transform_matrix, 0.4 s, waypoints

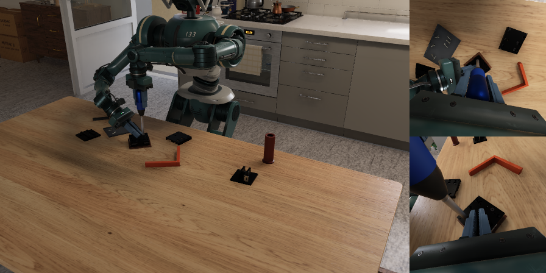R 416 -14 803, -12 78 -62, 99 16 0, 8. L 384 -12 931, 0 1 -100, 9 100 1, 35. Base. Camera 1525 1064 1551, -74 -49 -45, -55 83 0
right matrix: -0.098 0.988 -0.121 0.416 0.608 0.156 0.778 -0.014 0.788 0.003 -0.616 0.803; gripper: 0.008
left matrix: -0.996 0.089 0.003 0.384 0.089 0.996 0.005 -0.012 -0.003 0.005 -1.000 0.931; gripper: 0.035
base: 0.000 0.000 0.000

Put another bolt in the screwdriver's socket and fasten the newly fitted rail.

right matrix: -0.098 0.988 -0.122 0.416 0.610 0.156 0.777 -0.014 0.787 0.002 -0.617 0.802; gripper: 0.009
left matrix: -0.995 0.098 0.001 0.384 0.098 0.995 -0.007 -0.012 -0.001 -0.007 -1.000 0.926; gripper: 0.000
